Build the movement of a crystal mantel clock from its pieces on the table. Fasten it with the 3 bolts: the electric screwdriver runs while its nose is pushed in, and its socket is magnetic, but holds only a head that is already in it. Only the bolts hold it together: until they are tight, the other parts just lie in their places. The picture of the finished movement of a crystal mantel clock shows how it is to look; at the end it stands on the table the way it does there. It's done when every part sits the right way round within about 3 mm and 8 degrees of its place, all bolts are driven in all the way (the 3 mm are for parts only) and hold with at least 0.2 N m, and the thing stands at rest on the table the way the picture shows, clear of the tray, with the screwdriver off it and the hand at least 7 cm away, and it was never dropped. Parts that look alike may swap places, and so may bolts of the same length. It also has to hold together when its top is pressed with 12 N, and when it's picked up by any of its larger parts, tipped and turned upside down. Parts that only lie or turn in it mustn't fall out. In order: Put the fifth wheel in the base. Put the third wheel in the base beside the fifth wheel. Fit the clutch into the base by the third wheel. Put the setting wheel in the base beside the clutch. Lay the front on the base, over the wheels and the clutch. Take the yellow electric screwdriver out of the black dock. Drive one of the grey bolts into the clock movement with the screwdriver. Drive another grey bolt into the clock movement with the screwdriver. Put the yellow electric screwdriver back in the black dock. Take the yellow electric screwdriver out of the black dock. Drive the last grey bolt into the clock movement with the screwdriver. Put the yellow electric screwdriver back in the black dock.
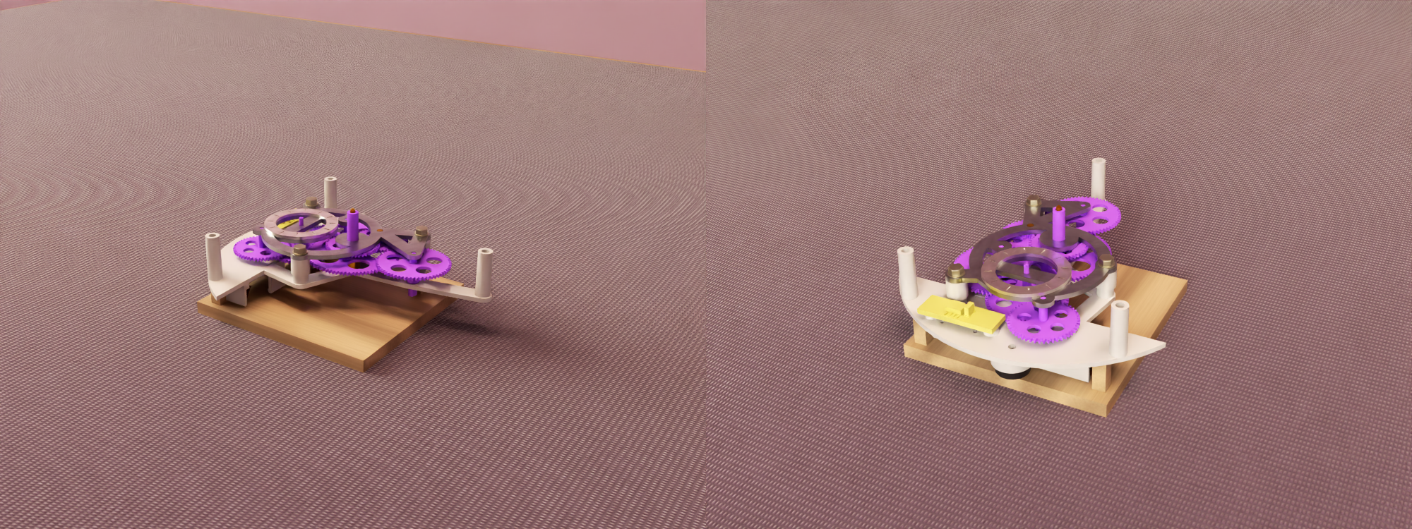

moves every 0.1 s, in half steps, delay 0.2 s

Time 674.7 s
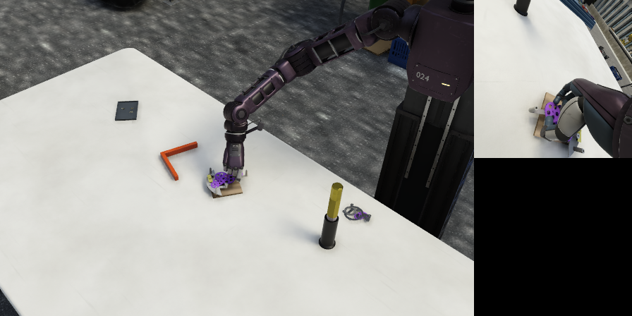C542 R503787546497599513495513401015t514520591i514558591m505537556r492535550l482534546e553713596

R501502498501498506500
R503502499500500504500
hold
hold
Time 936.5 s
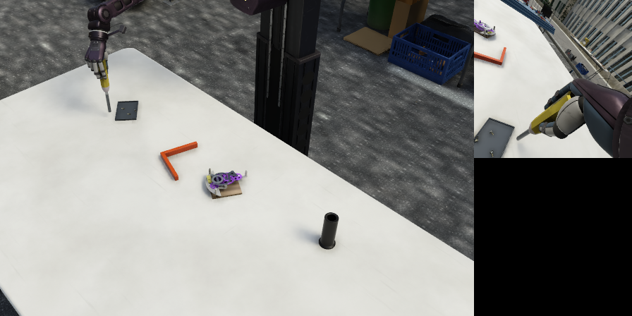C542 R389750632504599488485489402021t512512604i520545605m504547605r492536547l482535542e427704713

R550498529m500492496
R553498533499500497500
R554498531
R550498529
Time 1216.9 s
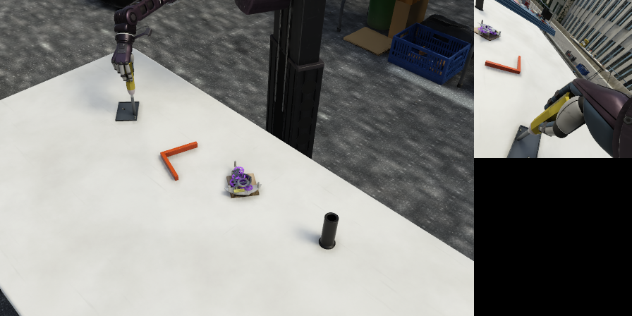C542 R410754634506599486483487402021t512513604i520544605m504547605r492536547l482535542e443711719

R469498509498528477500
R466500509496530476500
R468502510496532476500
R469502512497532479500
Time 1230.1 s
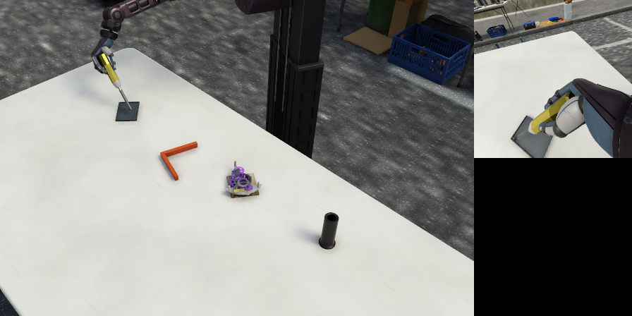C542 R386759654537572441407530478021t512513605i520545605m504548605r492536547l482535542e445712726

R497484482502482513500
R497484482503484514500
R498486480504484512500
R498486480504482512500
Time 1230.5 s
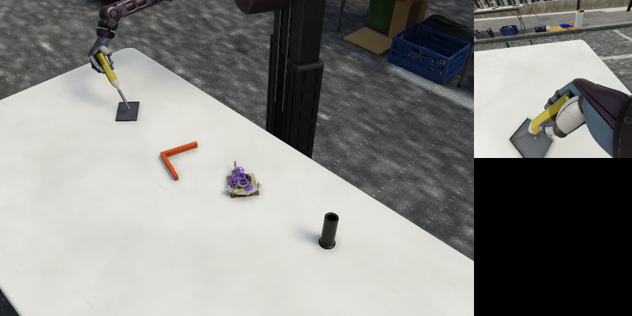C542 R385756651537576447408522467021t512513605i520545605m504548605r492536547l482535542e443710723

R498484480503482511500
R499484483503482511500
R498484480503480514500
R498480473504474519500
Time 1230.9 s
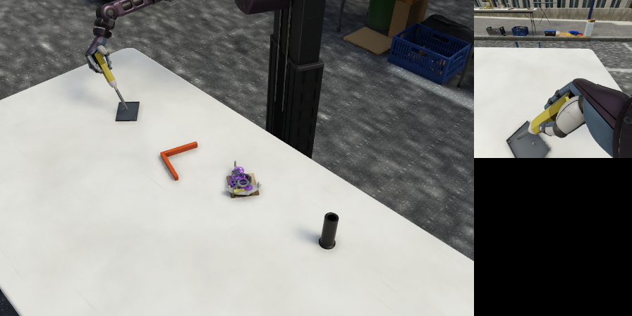C542 R384754648537580453411516457021t513513605i520545605m504548605r492536547l482535542e441709719

R500478467505468522500t500512498
R501478465504466524500
R501480468504466524500
R503482469504464524500
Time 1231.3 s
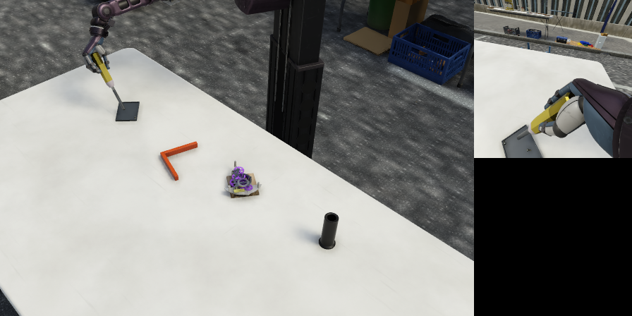C542 R383751643534586462419507442021t513513605i520545605m504548605r492536547l482535542e439707714

R506484471505464522500
R508484472505464522500
R511484474504464524500
R515488476504464524500t501512498e493486484
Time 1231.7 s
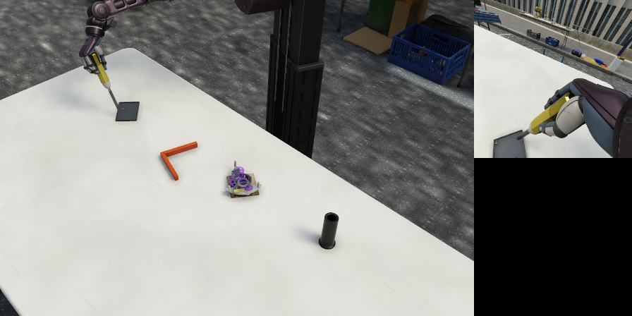C542 R383748638528592472435497424021t512513604i520545605m504547605r492536547l482535542e437704708

R518490478504466524500
R521494482505466522500
R523496486504464524500
R528500489504464524500
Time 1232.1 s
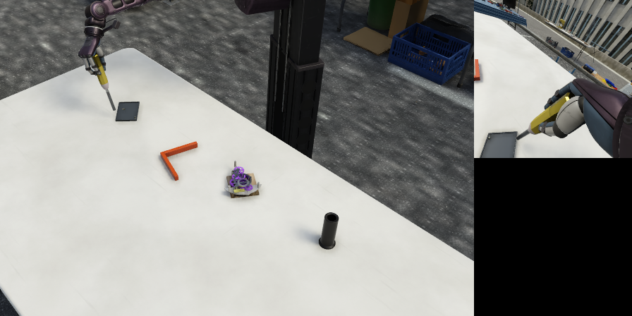C542 R385747633519596480456490411021t513513604i520545605m504547605r492536547l482535542e436702705

R527500491503470518500t500512498
R518498494503482511500
hold
hold
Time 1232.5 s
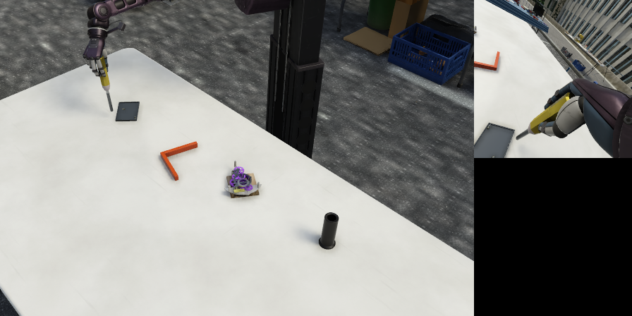C542 R389747631507599486480488403021t513512604i520545605m504547605r492536547l482535542e437703704

hold
Rt499512498
hold
hold
hold
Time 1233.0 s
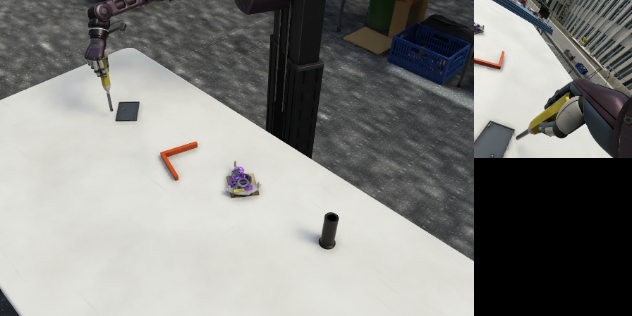C542 R390747631506599487483488402021t513512604i520545605m504547605r492536547l482535542e437703704

hold
hold
hold
hold
hold
hold
hold
hold
hold
hold
hold
hold
hold
hold
hold
hold
hold
hold
Rm500492496
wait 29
R514498497
R529502492
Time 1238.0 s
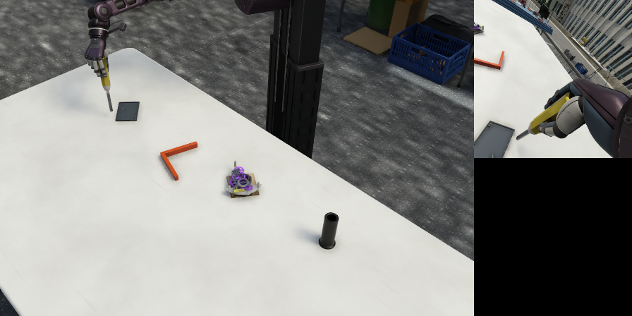C542 R390747631506599487483488402021t512512604i520545605m505547605r492536547l482535542e437703704

R543504487
R551504482
R556504483
R556506485501500503500
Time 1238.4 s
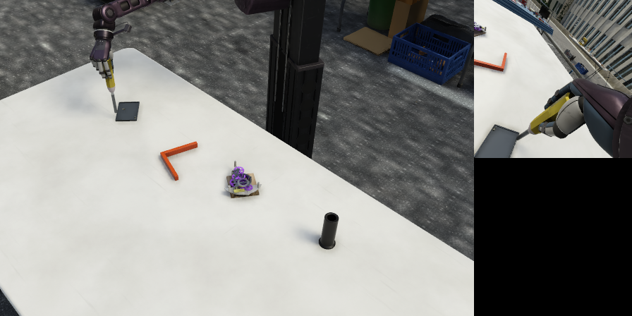C542 R395748629506599487483488402021t512512604i520545605m505547605r492536547l482535542e438704706

R551504487
R542502489
R531504491
R521508492
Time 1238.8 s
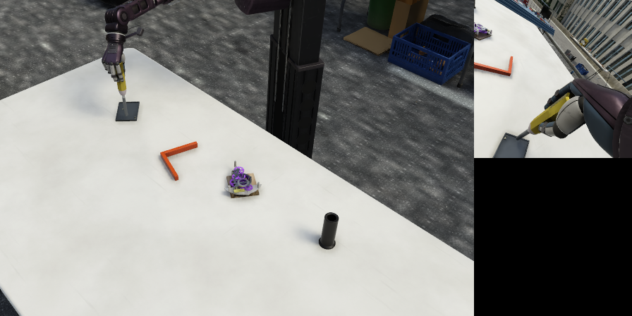C542 R405749626505599487483488402021t512512604i520545605m505547605r492536547l482535542e440708710

R512506496
hold
R503498499
hold
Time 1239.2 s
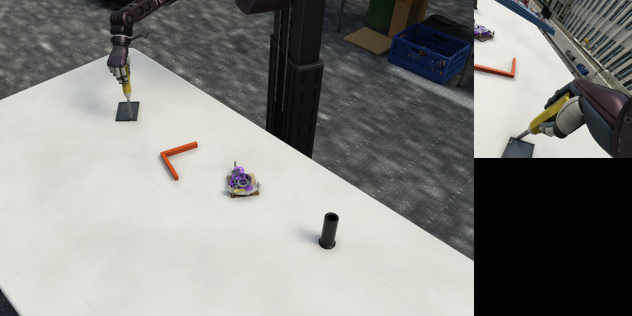C542 R408751625505599487483488402021t512512604i520545605m505547605r492536547l482535542e441710711

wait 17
Rt499513498
hold
hold
hold
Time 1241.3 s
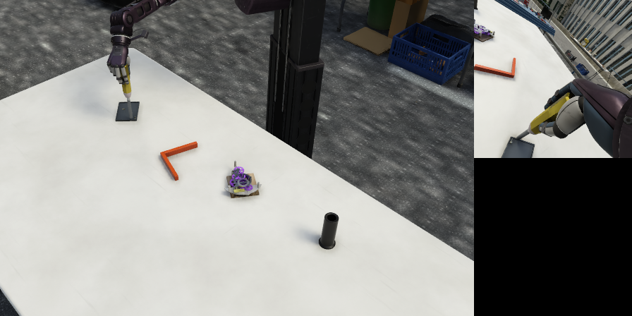C542 R408751625505599487483488402021t512512604i520545605m505547605r492536547l482535542e441710711

hold
hold
hold
Rt500513498
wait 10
Rt501513498
hold
hold
hold
Rt500513498
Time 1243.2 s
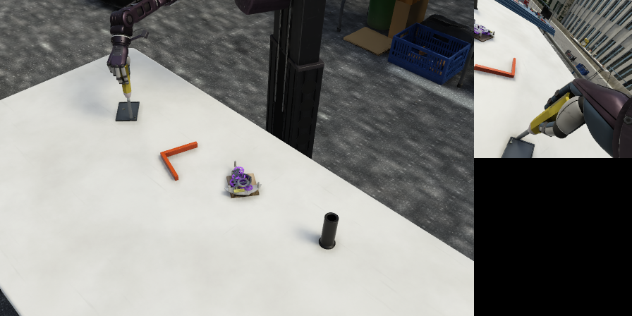C542 R408751625505599487483488402021t512512604i520545605m505547605r492536547l482535542e441710711

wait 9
R503498499
R506498501
R510500504
R513498506
R513498506
R513498506
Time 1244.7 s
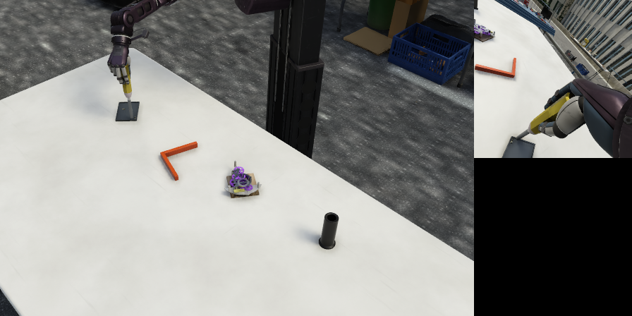C542 R409751626505599487483488402021t512512604i520545605m505547605r492536547l482535542e441710711

R511498505
R508500505
R508500505
R506500501
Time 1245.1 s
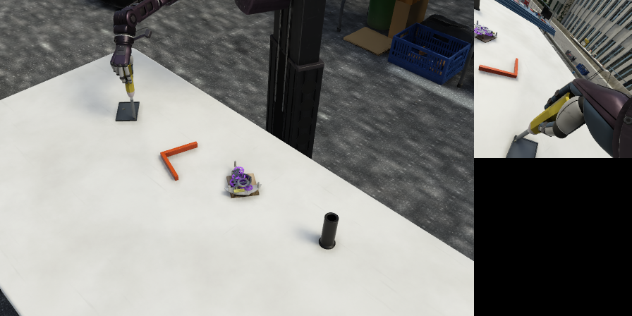C542 R411751627505599487483488402021t512512604i520545605m505547605r492536547l482535542e442711714

R504500500
R503502499
R503502499
R503502499
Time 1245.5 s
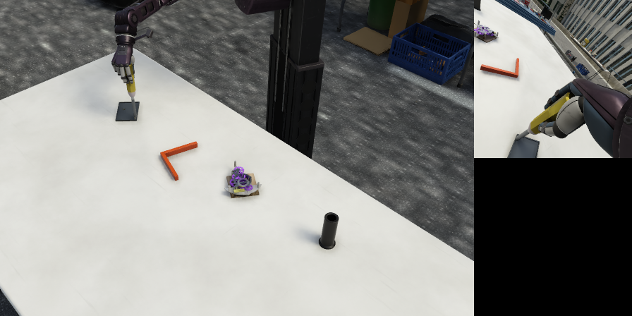C542 R412752628505599487483488402021t512512604i520545605m505547605r492536547l482535542e442711714

hold
R503500499
R504500498
R504502498
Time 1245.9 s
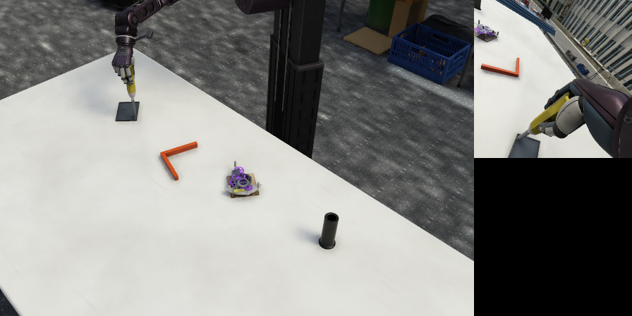C542 R412753628505599487483488402021t512512604i520545605m505547605r492536547l482535542e442711714

R503498499
hold
hold
hold
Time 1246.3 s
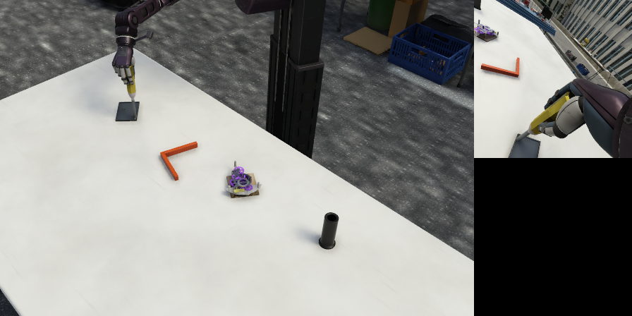C542 R412753628505599487483488402021t512512604i520545605m505547605r492536547l482535542e443712714

Rt499513498
hold
hold
hold
hold
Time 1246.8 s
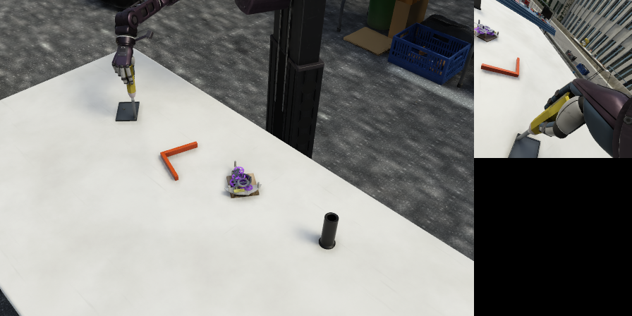C542 R412753628505599487483488402021t512512604i520545605m505547605r492536547l482535542e443712714

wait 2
R504496498
R505498496
R505498496t500513498
R504498500
R502498504
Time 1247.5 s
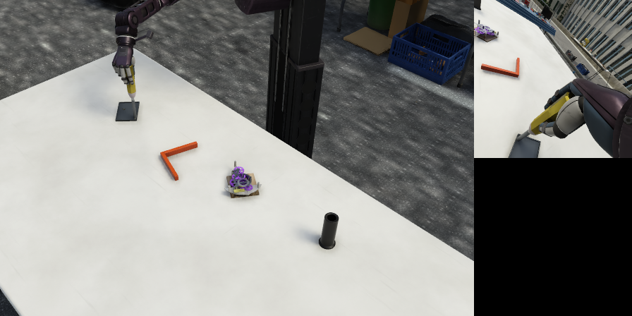C542 R412753628505599487483488402021t512512604i520545605m505547605r492536547l482535542e443712714

R499498502
R497498498
R499498494
R504498493
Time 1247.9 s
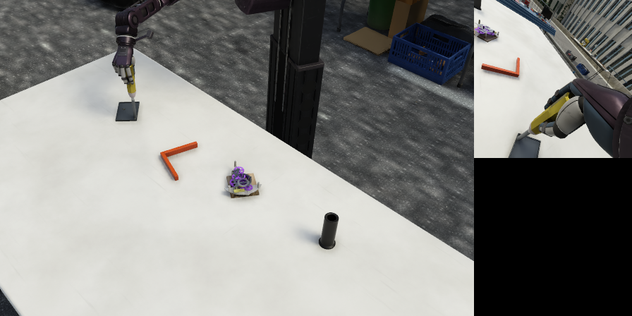C542 R412753628505599487483488402021t512512604i520545605m505547605r492536547l482535542e443712715

R505498496
R504498500
hold
hold
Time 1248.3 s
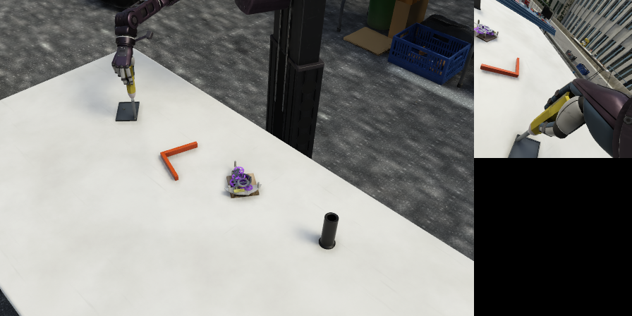C542 R412753627505599487483488402021t512513604i520545605m505547605r492536547l482535542e442712714

hold
R503498499
Rt501513498
hold
Re514518492
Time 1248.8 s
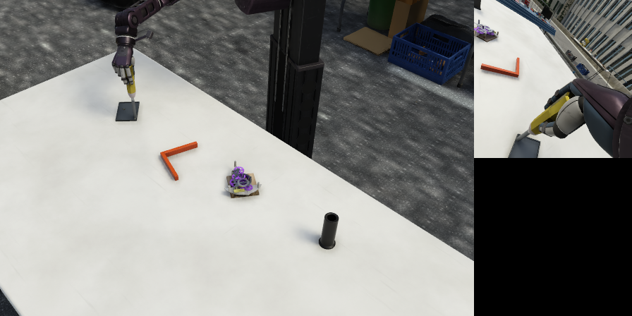C542 R412753628505599487483488402021t512513604i520545605m505547605r492536547l482535542e443712714

hold
hold
hold
hold
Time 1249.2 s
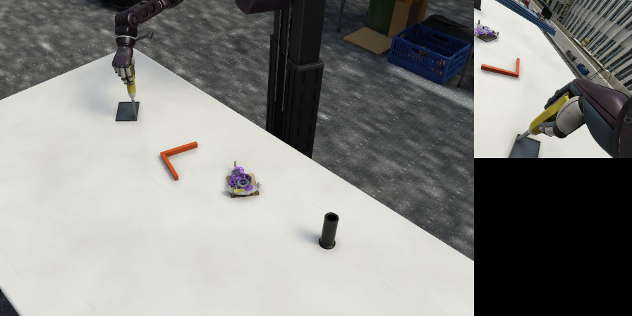C542 R412753628505599487483488402021t513512604i520545605m505547605r492536547l482535542e444714713

R501498503
R499498509
R496498514
R494496517
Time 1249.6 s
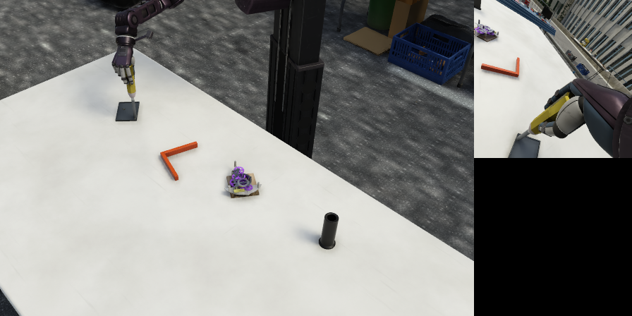C542 R412753628505599487483488402021t513512604i520545605m505547605r492536547l482535542e444714713

R495496516t500513498
R498498511
R501498506
hold
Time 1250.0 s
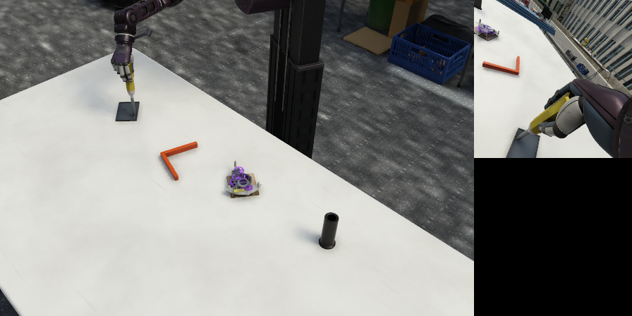C542 R410753631505599487483488402021t513512604i520545605m505547605r492536547l482535542e444714716

Rt499513498
hold
hold
hold
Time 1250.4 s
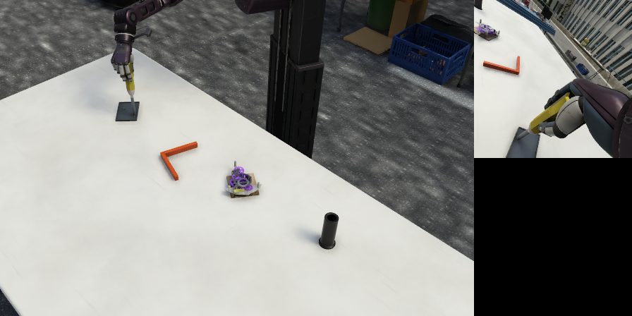C542 R410753632505599487483488402021t513513604i520545605m505547605r492536547l482535542e444714717

hold
hold
hold
R501490498
R501478498500502500500
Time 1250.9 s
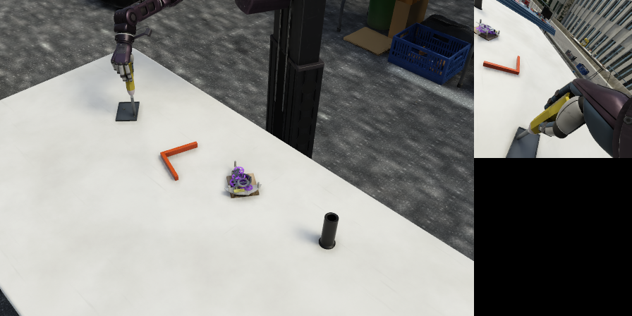C542 R410753632505599487483488402021t512513604i520545605m505547605r492536547l482535542e444714717

R489474495
R468482494500502500500
R450488493
R445492494
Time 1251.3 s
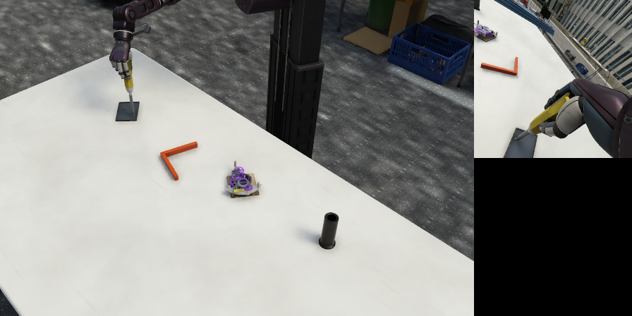C542 R409749632505599487482488402021t512513604i520545605m505547605r492536547l482535542e444712716

R447492495
R453494496
R460494496
R466494498
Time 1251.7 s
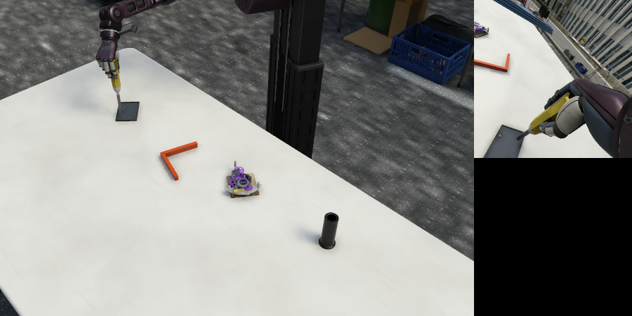C542 R397749631506599487482488402021t512513604i520545605m505547605r492536547l482535542e440709710

R472496499
R483502501
R490502501
hold
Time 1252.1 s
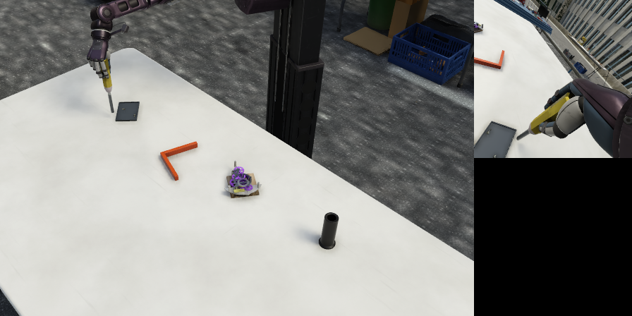C542 R391748631505599487482488402021t512513604i520545605m505547605r492536547l482535542e438706705

hold
hold
hold
hold
hold
hold
hold
hold
hold
hold
hold
hold
hold
hold
hold
hold
hold
hold
hold
Rt500513498
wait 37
R506498499
R517498499
R532500498
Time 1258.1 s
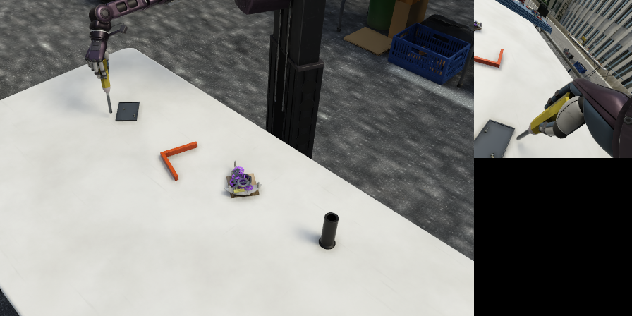C542 R390749631505599487482488402021t512513604i520545605m505547605r492536547l482535542e438705703

R545498500
R552500499
R552498499
R549500500
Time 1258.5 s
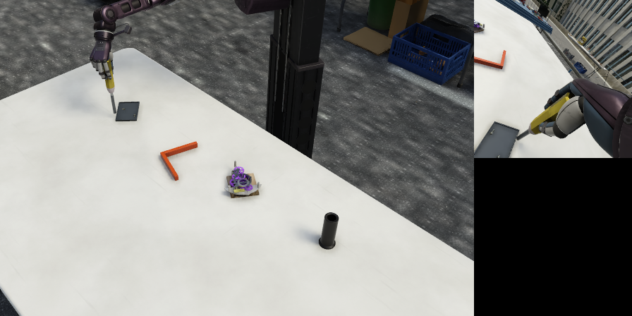C542 R394749631505599487482488402021t512513604i520545605m505547605r492536547l482535542e440708707

R545500500
R538500500
R529502499
R517506499
